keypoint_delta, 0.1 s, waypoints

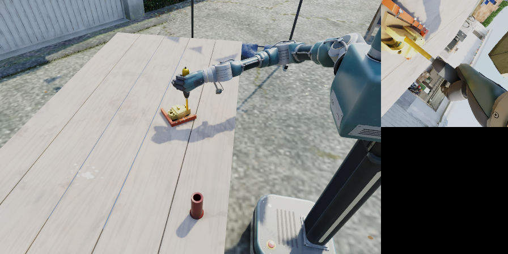R -75 605 942, -84 12 52, -50 17 -85, 0, tips 13 46 122, 17 53 124, 6 41 74, -10 40 72, -23 38 69. Base. Camera 1538, 0 69 73, 100 1 0

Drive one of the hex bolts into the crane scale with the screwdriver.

R493513494503501505499505498t506527485i506472483m500501496r500501495l502502491 B500500500
